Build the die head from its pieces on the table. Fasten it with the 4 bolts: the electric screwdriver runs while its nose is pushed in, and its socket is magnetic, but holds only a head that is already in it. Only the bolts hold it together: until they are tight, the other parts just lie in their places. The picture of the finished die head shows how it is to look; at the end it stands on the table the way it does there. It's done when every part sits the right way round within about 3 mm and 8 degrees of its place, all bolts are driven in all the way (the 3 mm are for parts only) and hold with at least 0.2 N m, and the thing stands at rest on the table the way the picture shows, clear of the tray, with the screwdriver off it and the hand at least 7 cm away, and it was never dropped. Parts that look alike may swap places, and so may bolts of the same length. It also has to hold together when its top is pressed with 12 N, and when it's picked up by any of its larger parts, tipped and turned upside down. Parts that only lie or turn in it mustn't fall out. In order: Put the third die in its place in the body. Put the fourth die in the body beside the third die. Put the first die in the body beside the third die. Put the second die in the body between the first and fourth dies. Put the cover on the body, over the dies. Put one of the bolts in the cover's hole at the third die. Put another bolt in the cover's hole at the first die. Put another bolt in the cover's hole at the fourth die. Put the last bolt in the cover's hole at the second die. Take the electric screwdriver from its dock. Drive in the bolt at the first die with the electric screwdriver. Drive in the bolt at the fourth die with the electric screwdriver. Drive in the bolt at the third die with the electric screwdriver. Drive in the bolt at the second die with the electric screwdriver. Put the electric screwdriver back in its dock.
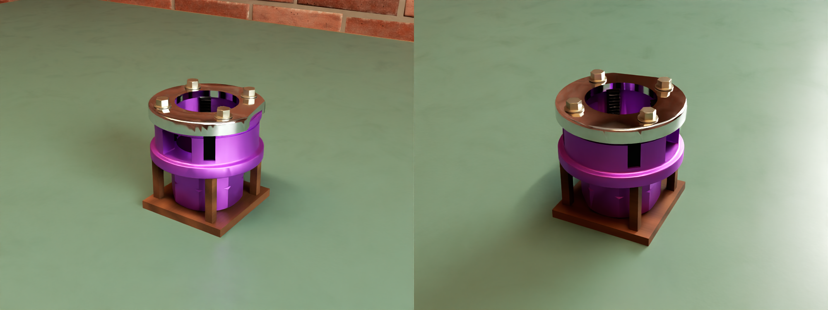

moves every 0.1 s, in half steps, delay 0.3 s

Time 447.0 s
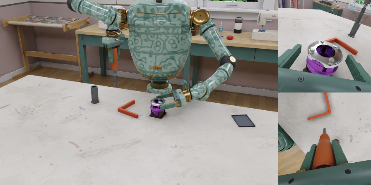C523 R467613613500600502437501422034e414545661 L526657583403521490490500599106e627626640

R417496533500482500500 L544428494
R442502526502486501500 L534446497
R469512513 L522464498
R488520504499498502500 L512482498
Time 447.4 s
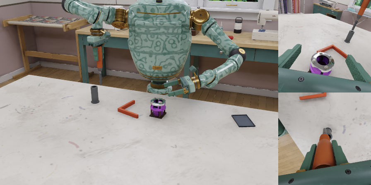C523 R444613623500600501451501413034e401550682 L537637582403521490489501599106e640613640

R496526500
R499528502
R501530503e496524494
R501532503
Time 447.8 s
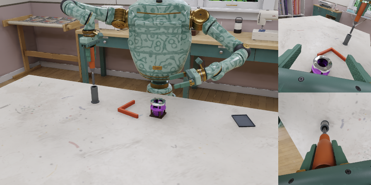C523 R438616625499600502455501411034e399553685 L541631582403521490490500599106e643611641

R499534502
R500544500
R502554501
R502548501
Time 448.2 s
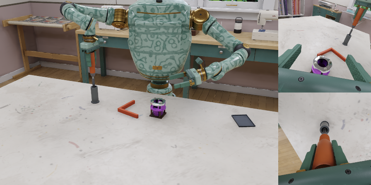C523 R438623625499600502455501411034e399557684 L541631582403521490490500599106e643610641

R501534503
R499516502
hold
hold
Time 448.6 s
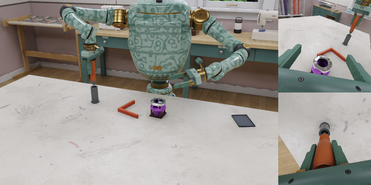C523 R438634625499600502455501411034e398561682 L541631582403521490490500599106e643611641

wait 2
R502498501
R502502501
R500506500
R500508500
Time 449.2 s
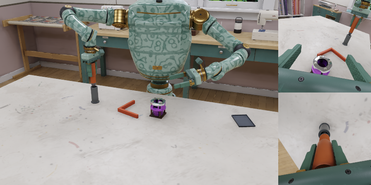C523 R438636625499600502455501411034e398562682 L541631582403521490490500599106e643611641

R500506500
R500504500
R502504501
R499504502
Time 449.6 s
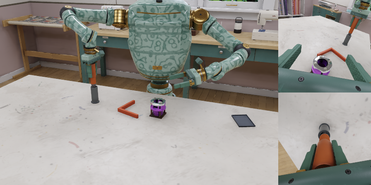C523 R438638625499600502455501411034e399562681 L541631582403521490490500599106e643611641

R499502502
R500496500
hold
hold
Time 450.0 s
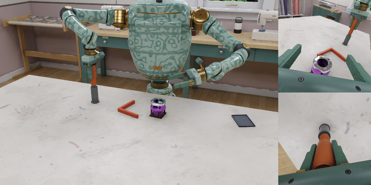C523 R438640625499600502455501411034e399563681 L541631582403521490490500599106e643611641

hold
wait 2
R499500502500500500522
hold
hold
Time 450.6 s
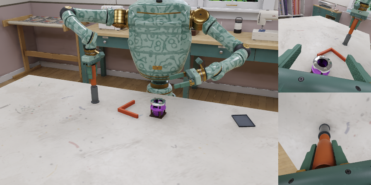C523 R438639625499600502455501411034e399563681 L541631582403521490490500599106e643611641

R500498500
R500496500
R500486500
R499472502
R499450502
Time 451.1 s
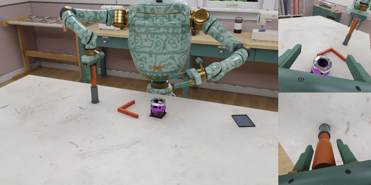C523 R438639625499600502455501411056e399563681 L541631582403521490490500599106e643611641

R500430500
R502418501
R501416503
R499426502
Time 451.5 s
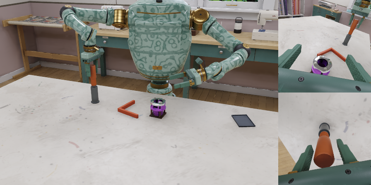C523 R438631625499600501455501411056e398560684 L541631582403521490490500599106e643611641

R499440502
R500460500
R500478500
R502490501
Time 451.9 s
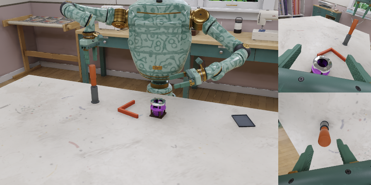C523 R438616625499600501455501411056e399556685 L541631582403521490490501599106e643611641

hold
hold
hold
hold
